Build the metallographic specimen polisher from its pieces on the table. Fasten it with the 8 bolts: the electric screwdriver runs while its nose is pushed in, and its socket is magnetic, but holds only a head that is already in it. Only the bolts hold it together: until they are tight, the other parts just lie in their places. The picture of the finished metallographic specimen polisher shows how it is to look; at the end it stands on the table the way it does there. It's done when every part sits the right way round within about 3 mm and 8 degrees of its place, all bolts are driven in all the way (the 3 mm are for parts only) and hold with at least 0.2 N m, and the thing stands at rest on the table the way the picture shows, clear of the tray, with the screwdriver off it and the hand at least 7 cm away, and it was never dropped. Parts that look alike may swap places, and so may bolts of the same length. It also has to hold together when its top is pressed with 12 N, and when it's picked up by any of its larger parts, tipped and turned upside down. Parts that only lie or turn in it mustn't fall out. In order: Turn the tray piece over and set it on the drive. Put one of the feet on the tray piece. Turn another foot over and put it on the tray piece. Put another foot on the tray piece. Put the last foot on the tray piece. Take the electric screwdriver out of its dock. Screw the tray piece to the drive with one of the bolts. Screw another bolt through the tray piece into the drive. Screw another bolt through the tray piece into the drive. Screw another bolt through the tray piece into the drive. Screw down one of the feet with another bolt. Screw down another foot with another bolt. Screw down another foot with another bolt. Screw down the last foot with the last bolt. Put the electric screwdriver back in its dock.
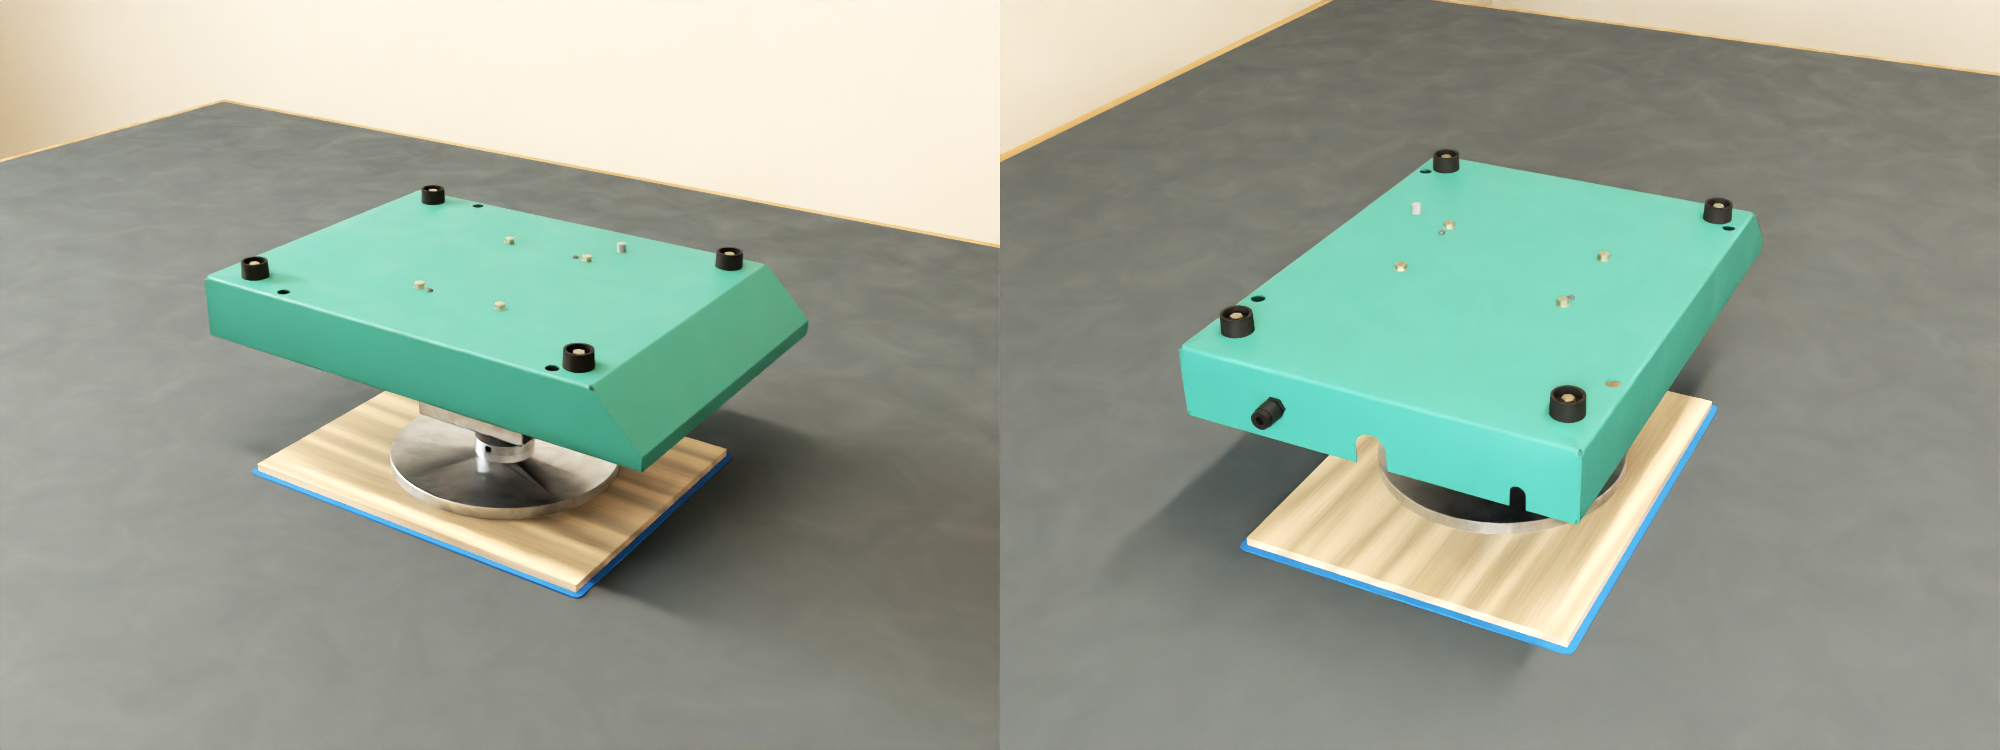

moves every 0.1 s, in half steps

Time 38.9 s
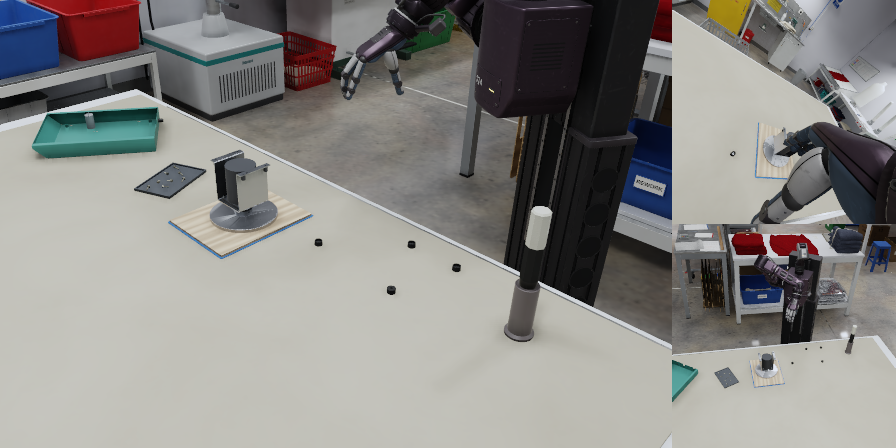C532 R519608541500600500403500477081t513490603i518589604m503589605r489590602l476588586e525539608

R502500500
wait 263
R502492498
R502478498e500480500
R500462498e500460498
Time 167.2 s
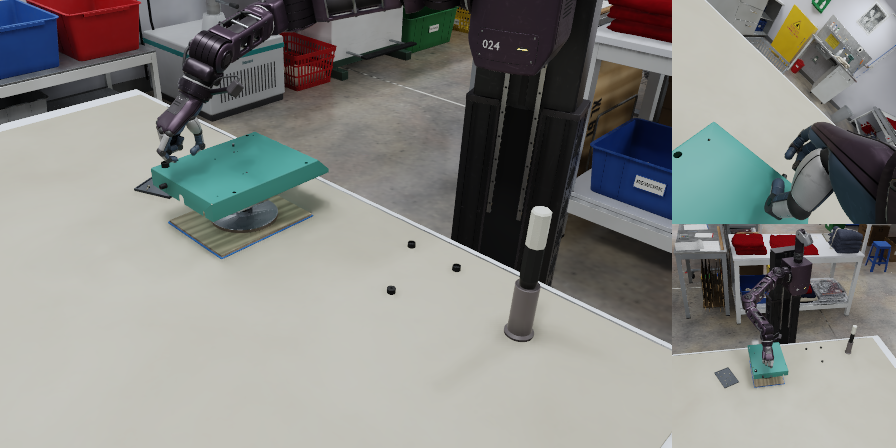C532 R431637526504600505427506432016t514519590i514560591m505536562r492534555l482532550e479583599

R578510435503470494500
R581512438503470492500
R583514444503468492500e505506467
R585516446501468492500
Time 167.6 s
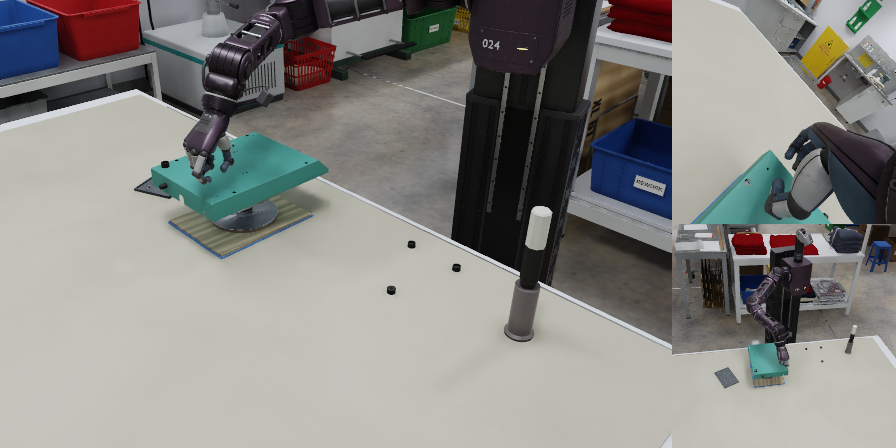C532 R450639511508599509448512416016t514519590i514560591m505536562r492534555l482532550e480586591

R586516448501470492500
R586520452499470492500
R588520454499470492500
R591522458497470492500
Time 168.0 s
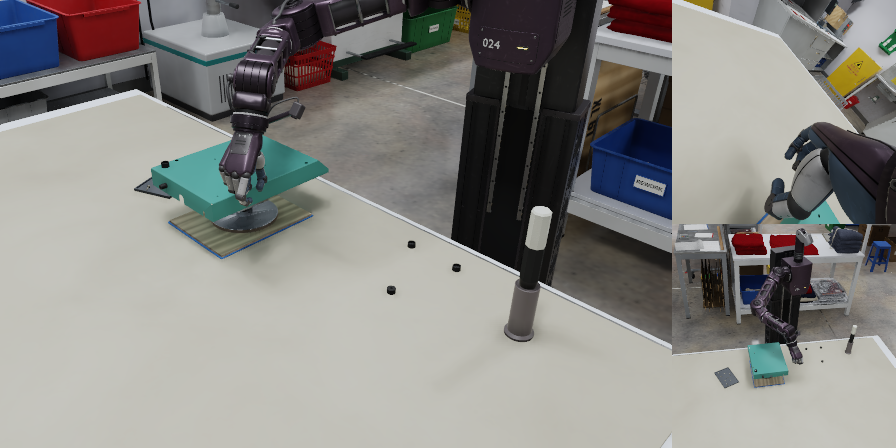C532 R469644501512599511468515406016t514519590i514560591m505536562r492534555l482532550e482589584

R591522462497470492500
R593522463497472490500e511514471
R591522468495472490500
R592522470495472490500
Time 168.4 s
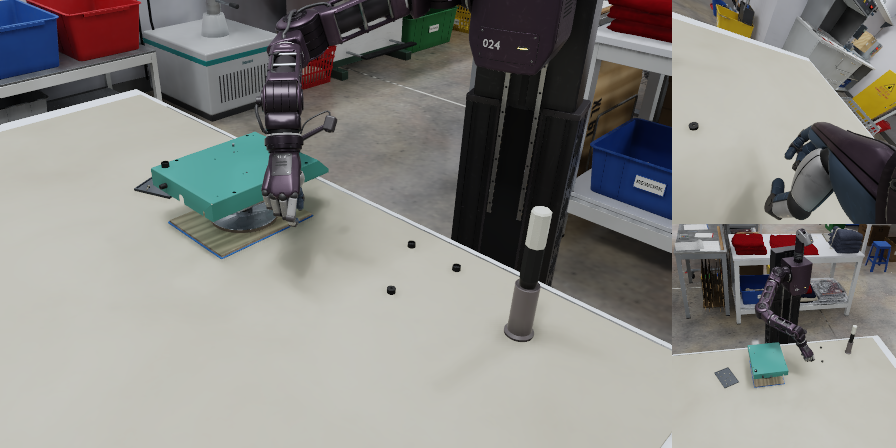C532 R486648494515598512487514402016t514519590i514560591m505536562r492534555l482532550e485593578

R594526473493472491500
R592530476493472491500
R590532478491474489500
R589538482491476489500
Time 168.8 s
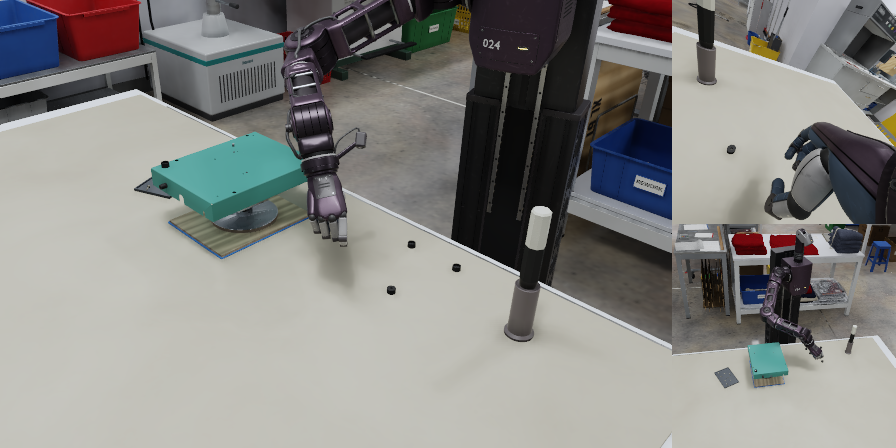C532 R507656488521597510511508401016t514519590i514560591m505536562r492534555l482532550e489599572

R583548486491476489500
R577558489491478491500
R560562493493484493500
R540562494493490495500
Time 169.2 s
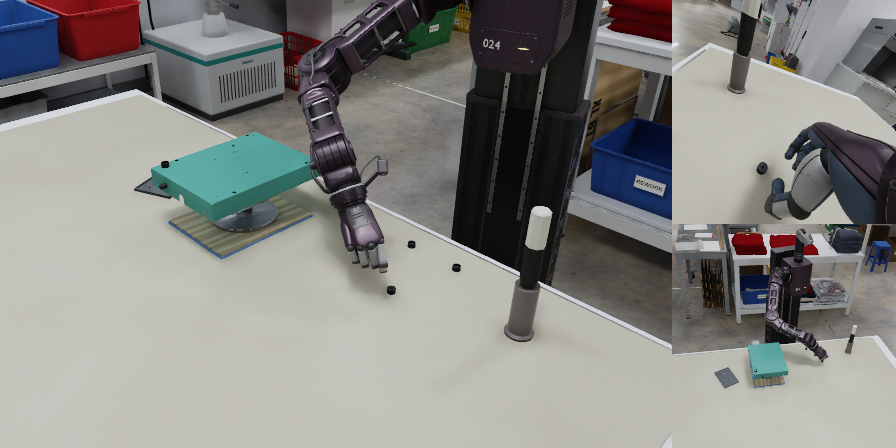C532 R522668486526596508525501403016t514519590i514560591m505536562r492534555l482532550e496608568

R520552498e521524490
R508536501
R502518500500500500500
hold
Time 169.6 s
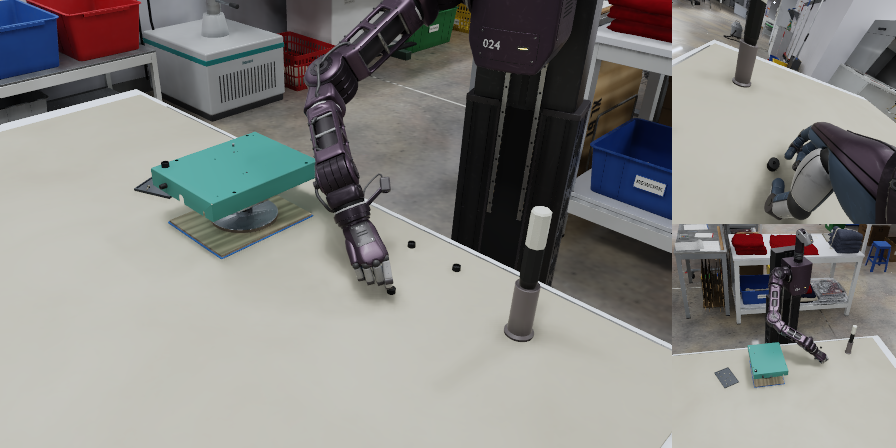C532 R523675485527596507526500404016t514519590i514560591m505536562r492534555l482532550e499612567

hold
hold
hold
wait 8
R510504495503500490500
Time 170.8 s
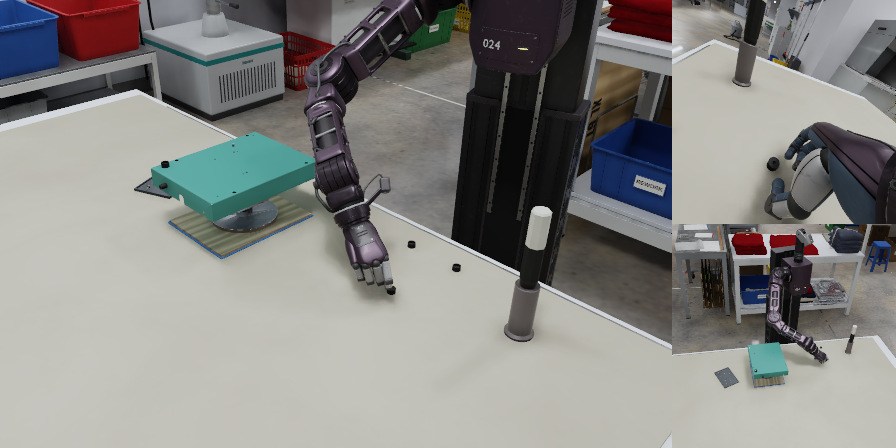C532 R523675485527596507527500404016t514519590i514560591m505536562r492534555l482532550e499612567

R519512490508500473500
R521520488508500473500
R515524493505500484500
R510518499501500492500
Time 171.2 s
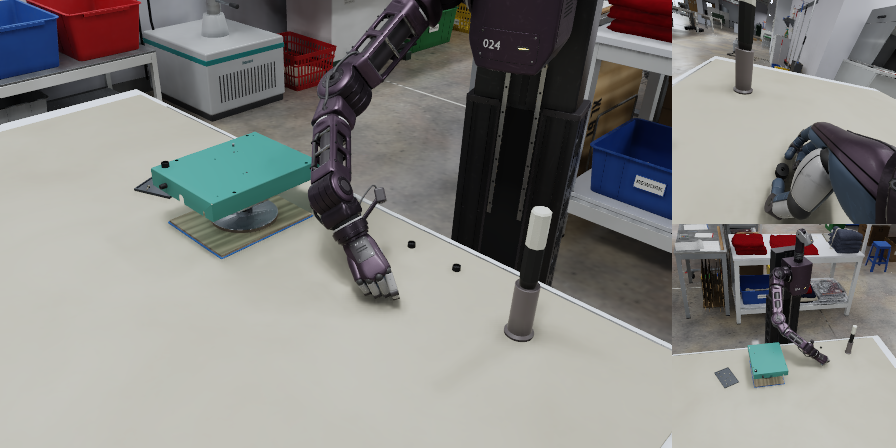C532 R527679483542590511527500404016t514519590i514560591m505536562r492534555l482532550e506616562

hold
hold
hold
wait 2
R502500498
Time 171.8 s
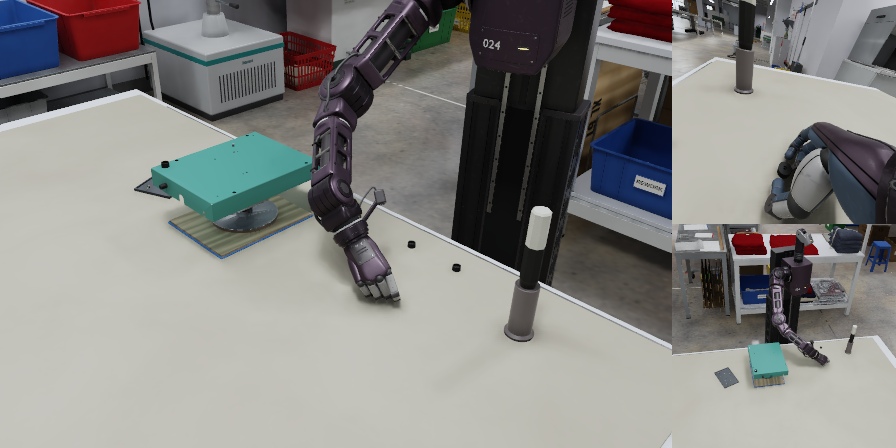C532 R527680483543590511527499404016t514519590i514560591m505536562r492534555l482532550e507617561

hold
R502502498
R502502500
R502502500
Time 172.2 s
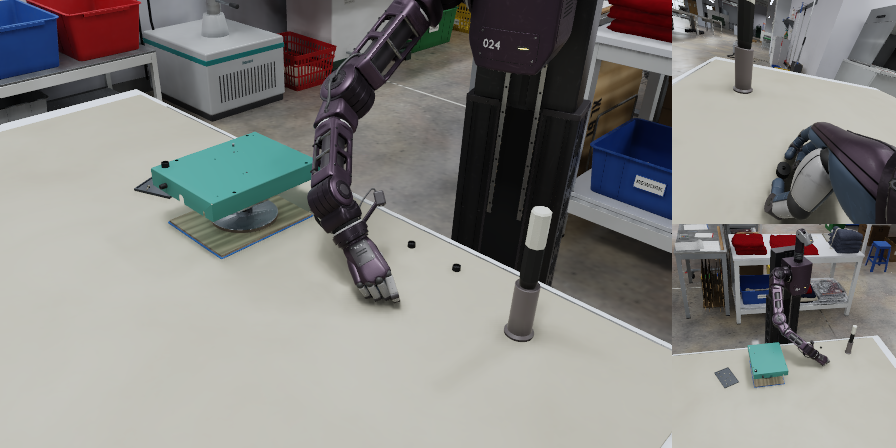C532 R527680483543590511527499404016t514519590i514560591m505536562r492534555l482532550e507617561

R502504502
hold
R502502502t500503500i500499500
Ri501497499m500500499r500500499l500500499
Rt500504499i501496499m500500497r500500497l501500498
R504502500
